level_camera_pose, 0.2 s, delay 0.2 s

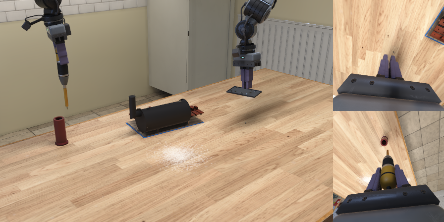R -361 339 1309, 11 99 5, -42 0 91, 36. L 304 475 1417, 5 99 -16, -68 15 72, 8. Base. Camera 647, 0 38 93, 100 1 0
R410585577511599505458500591036 L576619604505599484432515572008 B500500500

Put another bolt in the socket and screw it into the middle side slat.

R410584577511599505458500591000 L577630609504600506408501540009
